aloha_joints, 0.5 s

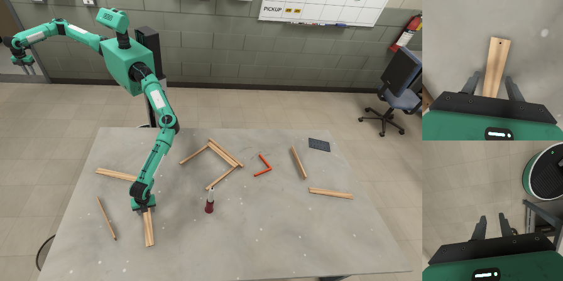R joints 115 67 -108 99 -80 93 -21, 559 -441 253, -1 0 -100, -78 63 0, 29. L joints 62 74 -76 48 93 -75 34, 496 815 17, 0 0 -100, -88 47 0, 60. Torso joints 573. Base. Camera 672 1361 1127, -52 -45 -73, -71 70 8
[1.090, 1.300, -1.334, 0.839, 1.632, -1.313, 0.601, 0.55, 2.000, 1.173, -1.889, 1.722, -1.394, 1.624, -0.366, 0.27, 0.573, 0.000, 0.000, 0.000]

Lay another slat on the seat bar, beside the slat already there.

[1.082, 1.295, -1.334, 0.833, 1.635, -1.305, 0.598, 0.55, 2.000, 1.173, -1.889, 1.722, -1.394, 1.624, -0.366, 0.27, 0.573, 0.000, 0.000, 0.000]
